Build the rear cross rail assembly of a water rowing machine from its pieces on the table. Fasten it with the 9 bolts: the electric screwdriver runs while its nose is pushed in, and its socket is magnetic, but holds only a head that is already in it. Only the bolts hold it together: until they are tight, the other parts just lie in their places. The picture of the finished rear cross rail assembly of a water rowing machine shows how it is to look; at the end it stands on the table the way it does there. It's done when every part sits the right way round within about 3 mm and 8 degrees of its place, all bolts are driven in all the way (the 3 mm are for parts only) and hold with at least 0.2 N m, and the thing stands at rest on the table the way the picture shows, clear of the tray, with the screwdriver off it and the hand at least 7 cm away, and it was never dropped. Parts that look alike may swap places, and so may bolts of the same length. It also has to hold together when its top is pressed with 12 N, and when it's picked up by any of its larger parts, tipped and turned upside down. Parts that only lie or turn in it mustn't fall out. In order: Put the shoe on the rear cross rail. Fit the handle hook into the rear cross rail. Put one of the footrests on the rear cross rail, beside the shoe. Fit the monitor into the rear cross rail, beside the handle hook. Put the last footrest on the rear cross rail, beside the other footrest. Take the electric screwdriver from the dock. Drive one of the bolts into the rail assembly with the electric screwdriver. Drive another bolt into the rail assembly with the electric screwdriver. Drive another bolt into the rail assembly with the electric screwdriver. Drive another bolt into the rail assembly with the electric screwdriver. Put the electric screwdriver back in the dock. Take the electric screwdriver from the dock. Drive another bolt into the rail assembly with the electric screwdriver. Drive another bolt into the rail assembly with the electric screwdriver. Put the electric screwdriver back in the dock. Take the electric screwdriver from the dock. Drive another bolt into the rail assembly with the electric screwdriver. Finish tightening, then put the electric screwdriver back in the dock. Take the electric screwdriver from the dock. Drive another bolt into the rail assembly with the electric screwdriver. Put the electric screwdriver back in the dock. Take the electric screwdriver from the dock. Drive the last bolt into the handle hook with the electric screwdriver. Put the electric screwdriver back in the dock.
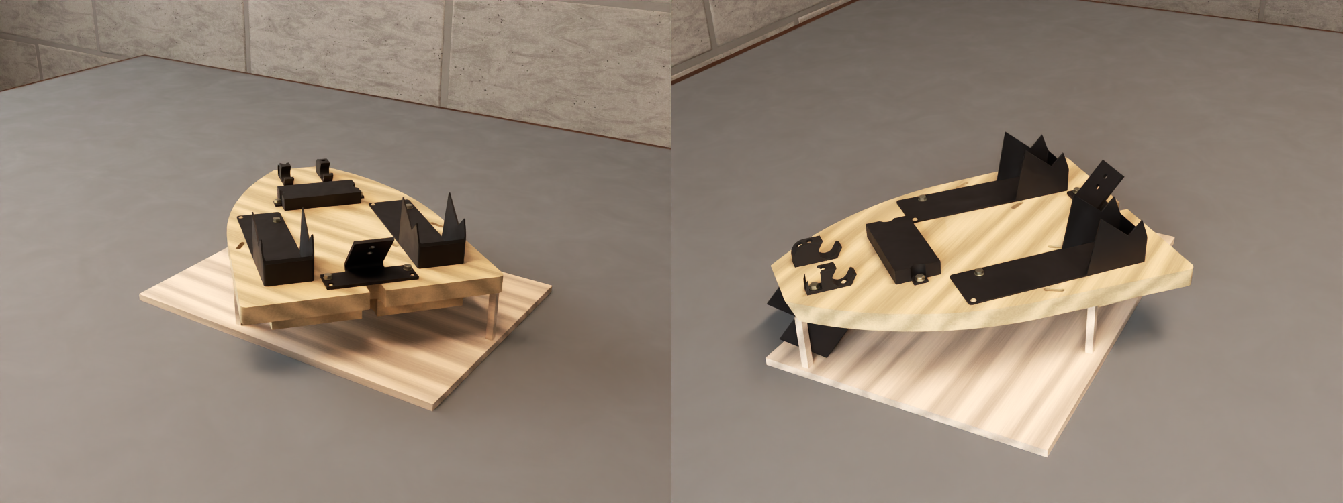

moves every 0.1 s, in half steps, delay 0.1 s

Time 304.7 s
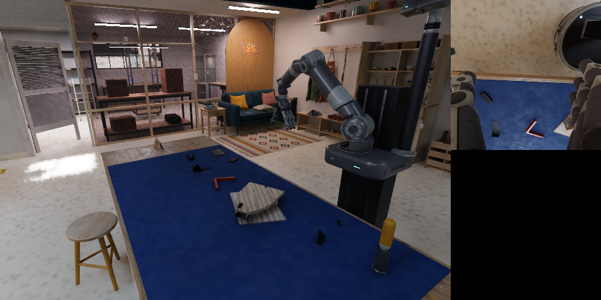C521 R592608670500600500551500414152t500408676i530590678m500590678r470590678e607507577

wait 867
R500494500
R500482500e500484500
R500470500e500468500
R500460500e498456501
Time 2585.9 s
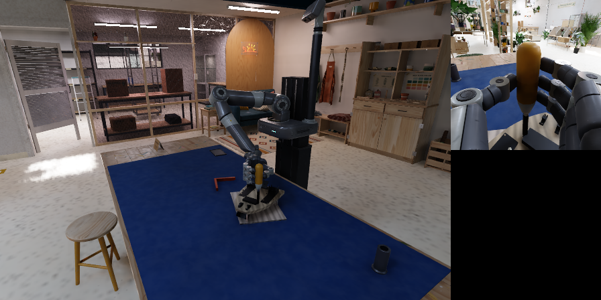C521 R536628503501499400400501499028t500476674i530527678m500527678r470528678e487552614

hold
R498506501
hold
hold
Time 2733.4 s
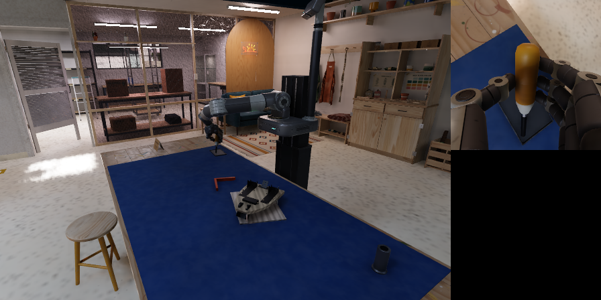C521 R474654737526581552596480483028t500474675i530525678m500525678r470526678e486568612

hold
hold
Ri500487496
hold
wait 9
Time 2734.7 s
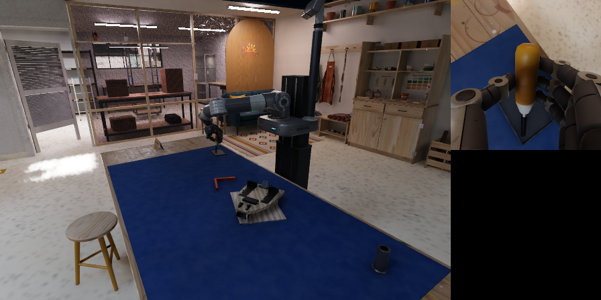C521 R474654737526581552596480483028t500474675i530525678m500525678r470526678e486568612

hold
hold
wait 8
Rr500488497
hold
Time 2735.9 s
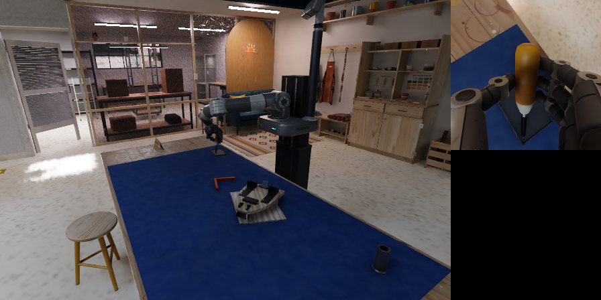C521 R474654737526581552596480483028t500474675i530525678m500525678r470526678e486568612

hold
Rm500487495r500488496
hold
hold
hold
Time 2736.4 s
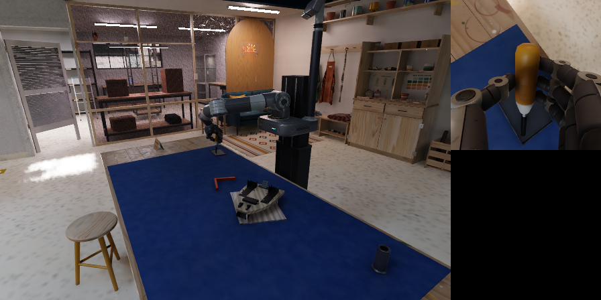C521 R474654737526581552596480483028t500474675i530525678m500525677r470525678e486568612

hold
hold
hold
hold
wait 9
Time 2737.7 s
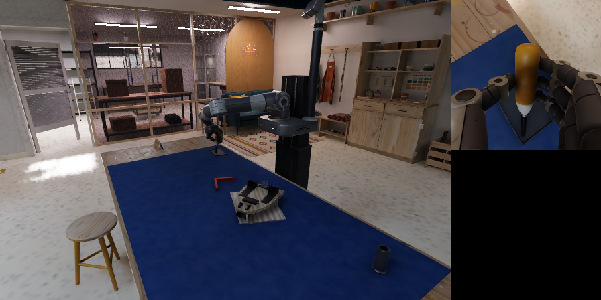C521 R474654737526581552596480483028t500474675i530525678m500525677r470525678e486568612

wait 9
Rm500487496
hold
hold
hold
hold
hold
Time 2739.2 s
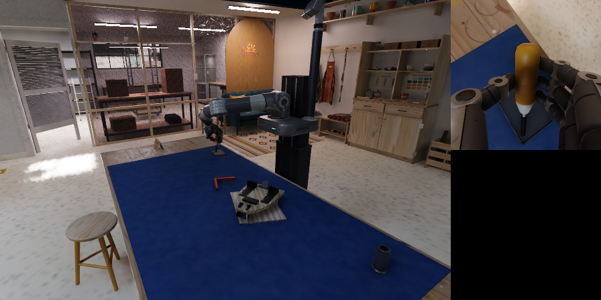C521 R474654737526581552596480483028t500474675i530525678m500525677r470525678e486568612

hold
hold
hold
hold
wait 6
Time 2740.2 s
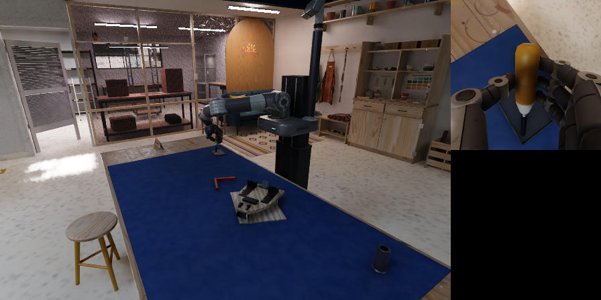C521 R474654737526581552596480483028t500474675i530525678m500525677r470525678e486568612

hold
hold
hold
hold
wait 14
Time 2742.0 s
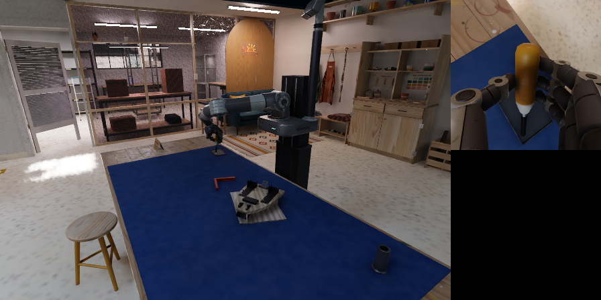C521 R474654737526581552596480483028t500474675i530525678m500525677r470525678e486568612

hold
hold
hold
hold
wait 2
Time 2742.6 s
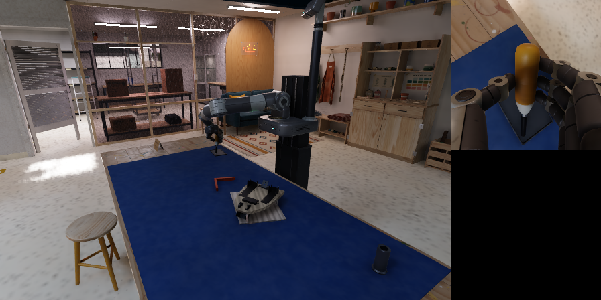C521 R474654737526581552596480483028t500474675i530525678m500525677r470525678e486568612

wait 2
R499494498
R496490495502498499500
R489484486503490500500
R481480477503482500500
R472480466504474502500
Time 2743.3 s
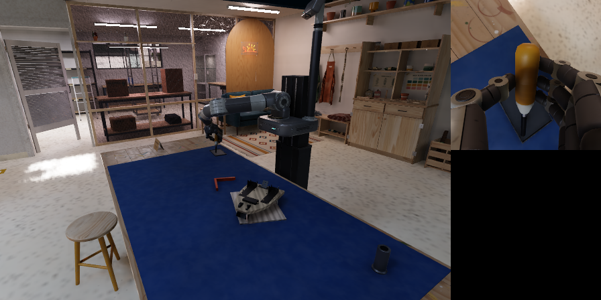C521 R473652735524580555597480488028t500474675i530525678m500525677r470525678e488565608

R466482458504470502500
R463482452506466501500
R462482448504464502500
R464482444503464503500
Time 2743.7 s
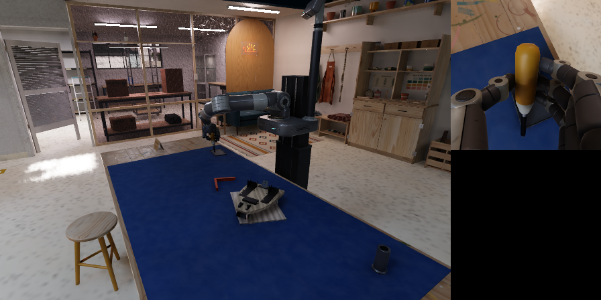C521 R466649728511579561598481508028t500474675i530525678m500525677r470525678e491560599

R464484441503464503500
R465486436501466502500
R468488430500466503500
R469490427498464504500
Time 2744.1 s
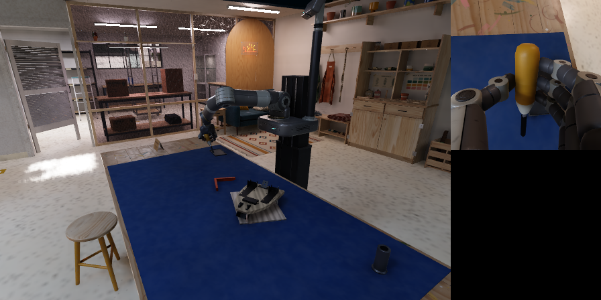C521 R456645713490577562591482537028t500474675i530525678m500525677r470525678e499543589

R469490427497464503500e526406507
R469490427496466501500e527430501
R470490426496466501500e531472475
R472490422496464501500
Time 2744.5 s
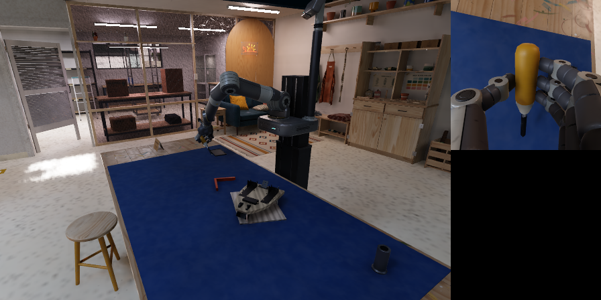C521 R449644696472578556578485560028t500474675i530525678m500525677r470525678e505529587

R472492419496464498500
R472492416496464498500
R480496416494464499500
R483496413493464498500
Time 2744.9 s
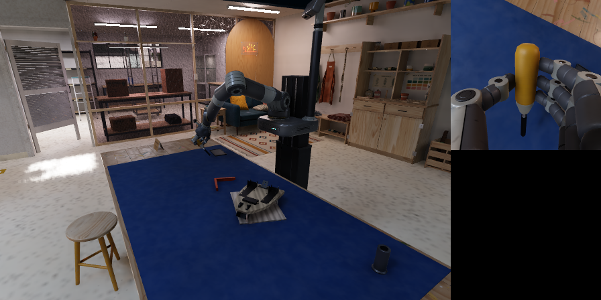C521 R442642677459580544558486580028t500474675i530525678m500525677r470525678e514531576

R483494407495466497500
R485494406495466497500
R488496404495466497500
R491496404495466497500
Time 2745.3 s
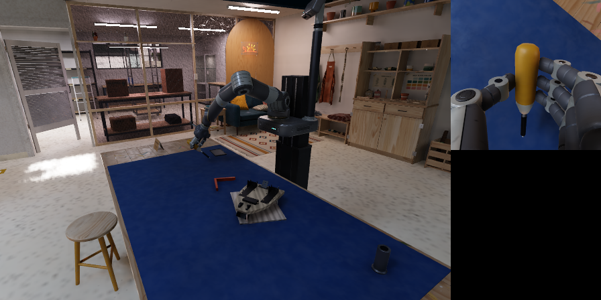C521 R439642659452582530538488592028t500474675i530525678m500525677r470525678e520530571

R493496404496468495500
R496496407496468495500
R499496408497468497500
R502496405497468497500
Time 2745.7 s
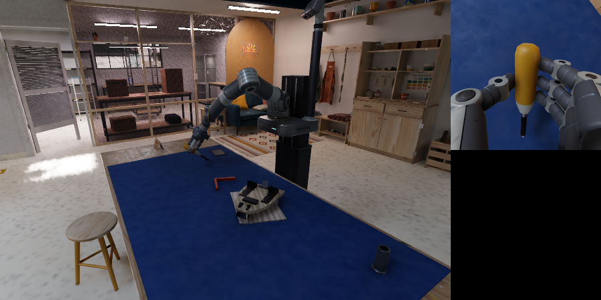C521 R437641635448584514510490599028t500474675i530525678m500525677r470525678e529526566

R507494401497470497500
R509494401497470497500
R512494402496470498500r500487496
R515494405497470500500
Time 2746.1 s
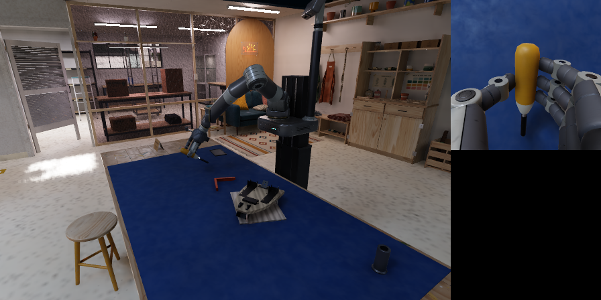C521 R439640612448585500486492599028t500474675i530525678m500525677r470525678e538522563

R516492409497470500500
R520492408497470500500
R523492408498470501500m500488496
R526492406498470501500
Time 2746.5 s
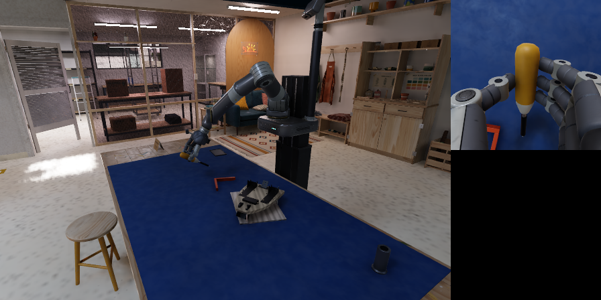C521 R442639591449585487464493593028t500474675i530525678m500525677r470525678e546519560

R530488408497470503500
R534486412495470504500e538492489
R535488417495470504500
R538488417495470504500
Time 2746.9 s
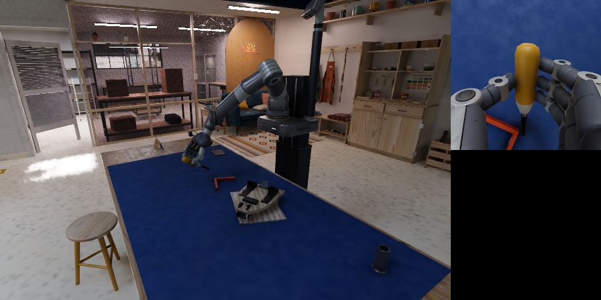C521 R449637571452584474443493582028t500474675i530525678m500525677r470525678e555517558

R543486417494470505500
R547484419492468506500
R551484417491468505500
R549484418489468506500
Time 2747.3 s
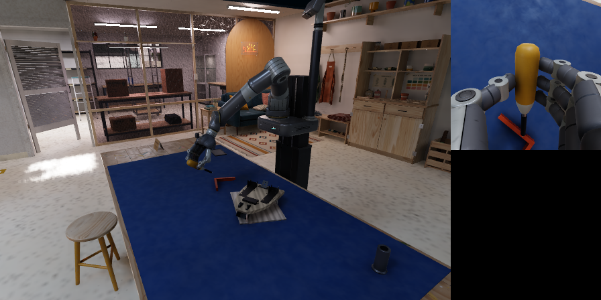C521 R459634552456580459426493567028t500474675i530525678m500525677r470525678e563515557

R552486421488468507500
R554486427487468506500
R555486434487468506500
R552486441484468506500
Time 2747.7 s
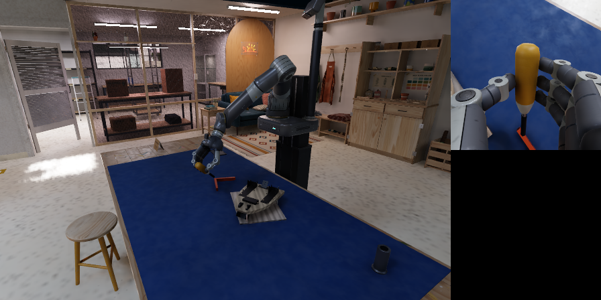C521 R471631534464574442412494547028t500474675i530525678m500525677r470525678e568513557

R553484445484468506500t500522492
R550480451483468504500e495498504
R553480454481468502500
R551482461481468502500
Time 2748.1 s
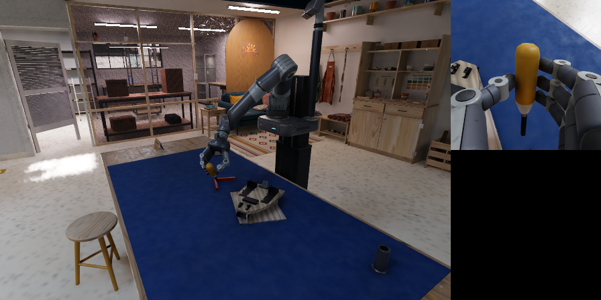C521 R483627521477564427403494525028t500474675i530525678m500525677r470525678e567513558

R548482463480468501500
R546484465480468498500
R543486467480468498500
R538488471480470498500
